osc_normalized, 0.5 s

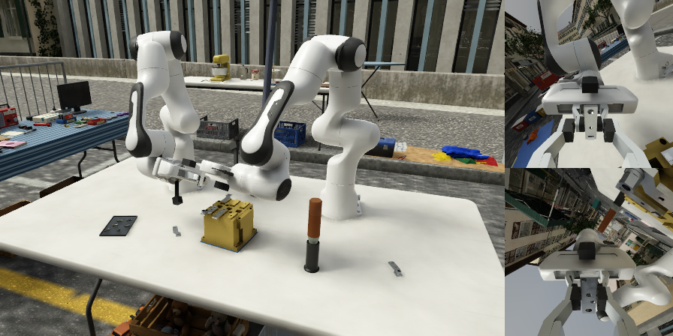R 442 -55 234, 24 97 2, -84 22 -49, 17. L 437 -12 268, -26 -97 0, -84 22 -50, 32. Camera 1435 523 689, -87 -34 -35, -36 93 0

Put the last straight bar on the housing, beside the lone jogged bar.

[0.000, -0.001, 0.000, 0.000, 0.000, 0.000, 0.81, -0.034, -0.125, 0.005, 0.000, 0.000, 0.000, 0.19]
